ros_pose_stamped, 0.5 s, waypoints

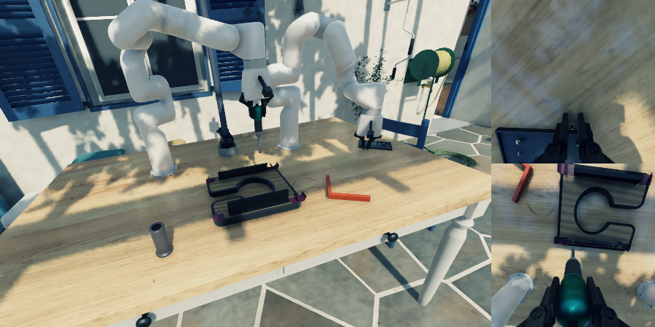R 289 82 279, 0 0 -100, 6 -100 0, 36. L 279 631 33, 0 0 -100, -64 -77 0, 12. Camera 1072 -184 487, -86 22 -46, 29 95 -8
right_pose: {position: {x: 0.2892, y: 0.0818, z: 0.2788}, orientation: {x: -0.999, y: -0.032, z: 0.001, w: 0.001}}
right_gripper: {position: 0.0363}
left_pose: {position: {x: 0.2793, y: 0.6314, z: 0.0333}, orientation: {x: -0.940, y: 0.340, z: -0.001, w: 0.002}}
left_gripper: {position: 0.0122}

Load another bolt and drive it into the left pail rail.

right_pose: {position: {x: 0.2893, y: 0.0818, z: 0.2798}, orientation: {x: -0.999, y: -0.032, z: 0.001, w: 0.001}}
right_gripper: {position: 0.0000}
left_pose: {position: {x: 0.2794, y: 0.6313, z: 0.0297}, orientation: {x: -0.940, y: 0.340, z: -0.001, w: 0.002}}
left_gripper: {position: 0.0002}
